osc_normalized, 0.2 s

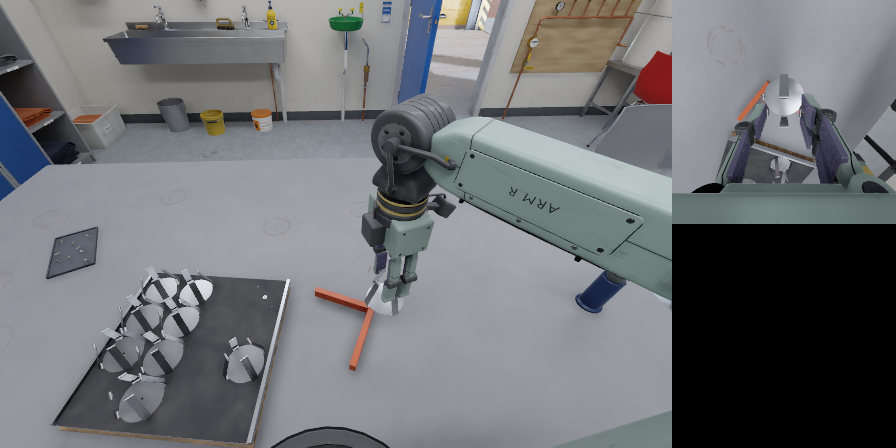R 534 -101 167, -1 0 -100, -95 -30 1, 43. Base. Camera 240 -4 551, 74 -3 -67, -4 -100 0

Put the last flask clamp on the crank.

[0.083, 0.290, -0.005, -0.004, -0.001, 0.111, 0.38, 0.000, 0.000, 0.000]
